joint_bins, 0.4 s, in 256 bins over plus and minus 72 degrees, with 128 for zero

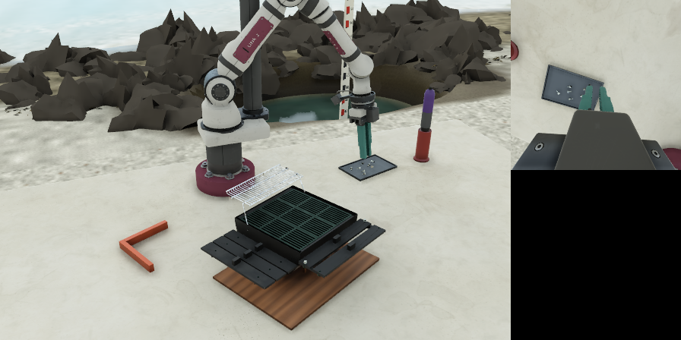R joints -78 32 111 -22 37 50, 113 383 82, 13 7 -99, 49 -87 1, 12. Camera 1349 -300 773, -85 24 -47, 29 96 -3

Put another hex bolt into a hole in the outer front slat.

116 138 120 133 120 95 39
